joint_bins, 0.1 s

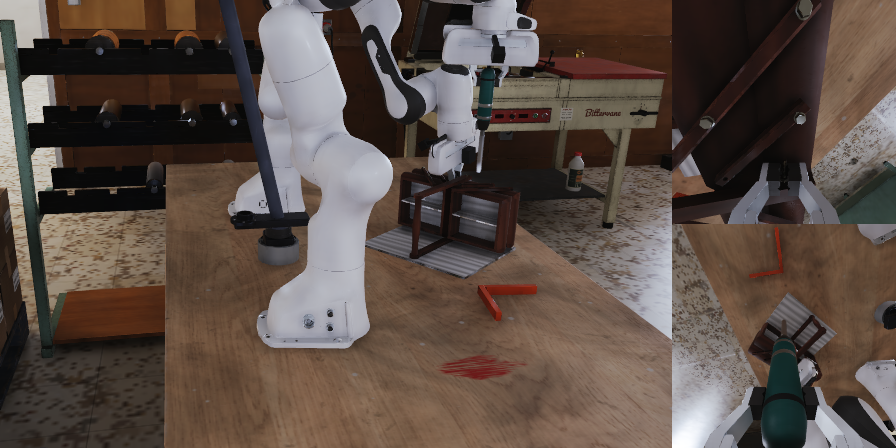R joints 18 -24 10 126 4 78 -49, 434 -150 451, 0 0 -100, -97 26 0, 30. L joints 16 6 19 138 -20 34 -2, 476 80 172, 13 10 -99, 79 59 16, 6. Camera -231 -1581 674, 22 91 -34, 98 -22 3

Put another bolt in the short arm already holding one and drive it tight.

128 128 128 128 128 128 128 1 128 127 128 128 129 129 127 0
